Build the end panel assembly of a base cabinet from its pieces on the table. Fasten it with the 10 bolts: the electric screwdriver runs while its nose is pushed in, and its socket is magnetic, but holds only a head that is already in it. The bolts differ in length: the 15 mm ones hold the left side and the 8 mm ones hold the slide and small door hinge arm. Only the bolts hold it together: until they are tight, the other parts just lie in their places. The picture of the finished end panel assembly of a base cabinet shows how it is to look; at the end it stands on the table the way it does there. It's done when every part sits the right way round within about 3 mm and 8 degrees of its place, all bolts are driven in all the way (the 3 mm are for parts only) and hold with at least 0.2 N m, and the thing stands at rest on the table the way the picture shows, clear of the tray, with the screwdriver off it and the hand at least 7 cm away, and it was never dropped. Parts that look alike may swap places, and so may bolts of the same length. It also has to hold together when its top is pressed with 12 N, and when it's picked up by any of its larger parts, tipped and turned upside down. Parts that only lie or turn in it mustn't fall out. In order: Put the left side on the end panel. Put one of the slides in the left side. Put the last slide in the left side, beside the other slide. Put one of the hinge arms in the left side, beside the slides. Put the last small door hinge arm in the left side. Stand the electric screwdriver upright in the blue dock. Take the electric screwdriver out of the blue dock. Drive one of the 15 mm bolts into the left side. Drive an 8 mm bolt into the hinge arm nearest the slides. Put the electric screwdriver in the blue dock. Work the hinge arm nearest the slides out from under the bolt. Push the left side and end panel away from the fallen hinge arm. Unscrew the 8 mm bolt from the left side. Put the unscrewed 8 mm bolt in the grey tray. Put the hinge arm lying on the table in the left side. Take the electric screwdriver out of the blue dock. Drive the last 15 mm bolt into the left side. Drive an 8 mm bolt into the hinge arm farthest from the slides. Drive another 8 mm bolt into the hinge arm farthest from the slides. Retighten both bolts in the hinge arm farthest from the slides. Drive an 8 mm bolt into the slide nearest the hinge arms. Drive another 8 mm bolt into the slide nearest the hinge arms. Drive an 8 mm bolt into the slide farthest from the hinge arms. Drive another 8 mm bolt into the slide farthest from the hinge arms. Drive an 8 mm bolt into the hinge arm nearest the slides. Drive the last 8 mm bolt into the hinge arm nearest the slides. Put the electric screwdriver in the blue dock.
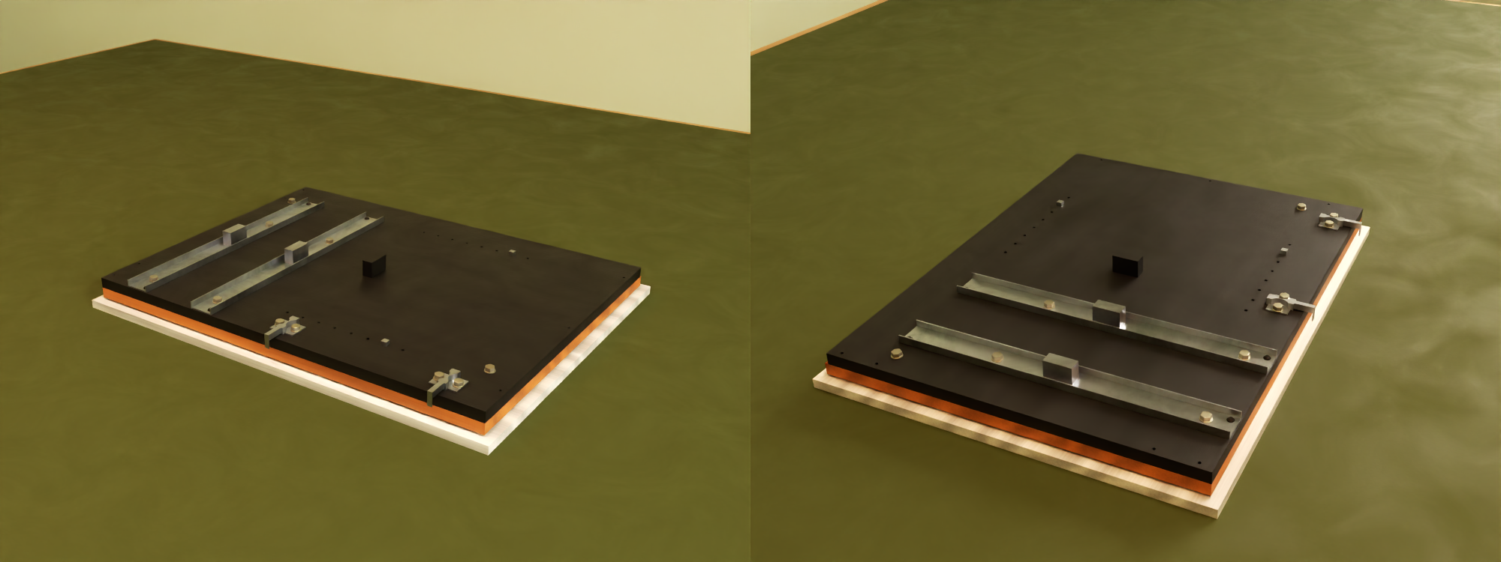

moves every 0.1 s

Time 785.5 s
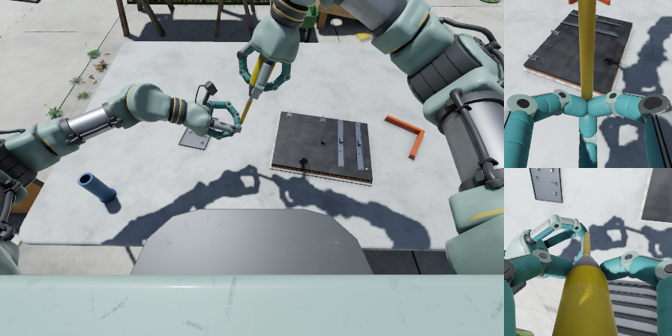C559 R499582355467594493572521434028t500476632i518511632m483511632e575552326 L488611353586549515539455420000t500507633i507496633m493496633e384580299 E500559

R500498499482552496500
R501498499488533497500
R501498499497509499500
R501498498505488500500 L502497498
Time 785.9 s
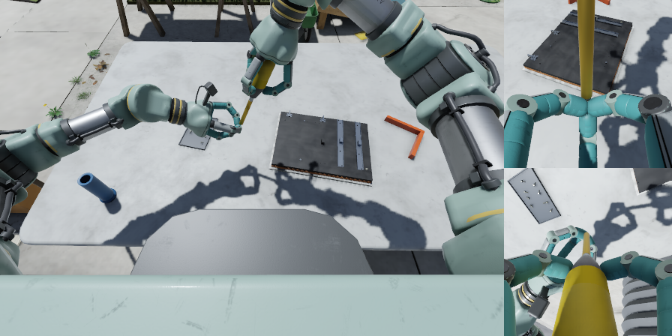C559 R499582355467594493538506408028t500476632i518511632m483511632e574555326 L488612353586549515539455420000t500507633i507496633m493496633e384580299 E500559

R501498498510474501500
R502498498512467502500
R502498499513465503500
R502498498513464503500e503496500
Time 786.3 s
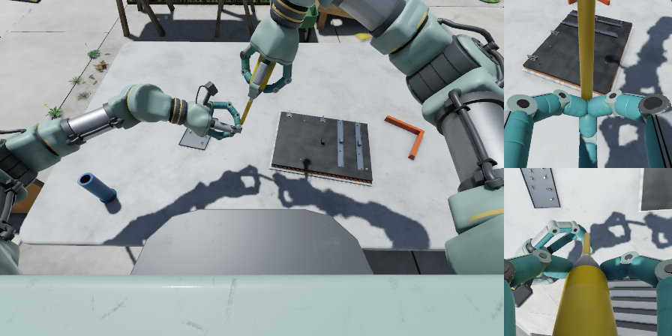C559 R499582355467594493566517427028t500476632i518511632m483511632e575553326 L489611353586549515539455420000t500507633i507496633m493496633e384580299 E500559

R501498498513463503500t501520486i473482473 Le501502502
R501499498513463503500i474482474
R501497499512468502500
R501498499510474502500t501520487
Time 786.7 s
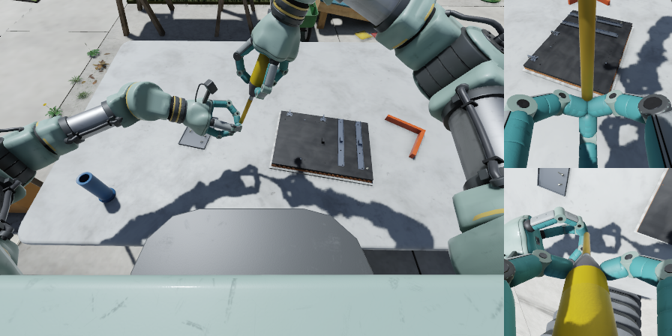C559 R499581355467594493587527458028t500476632i518511632m483511632e576550326 L489610353586549515539455420000t500507633i507496633m493496633e384579299 E500559

R501499498507482501500t501520487
Rt501520487
Rm522487481
hold
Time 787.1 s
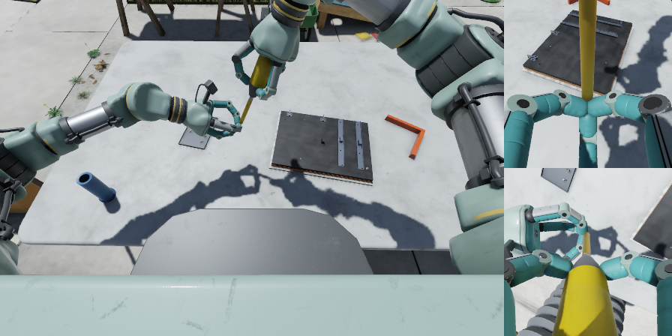C559 R499581355467594493591529470028t500476632i518511632m483511632e577549326 L489610353586549515539455420000t500507633i507496633m493496633e384580299 E500559

hold
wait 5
L500500498i495505495
L499502498i496504496m505503497
L498505498t500497498m504502497
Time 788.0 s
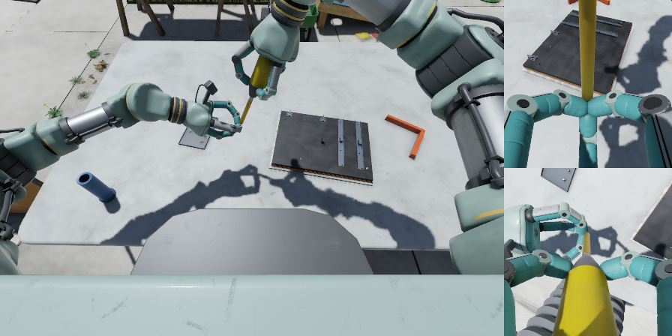C559 R499582355467594493591530470028t500476632i518511632m483511632e577549326 L488611353586549515539455420000t500507633i507496633m493496633e384580299 E500559

Rt501520486 L497508498t500497499i497503497
L496510499
Rt501520487 L497511498m504502498
Rt501520487 L497510498t500498499
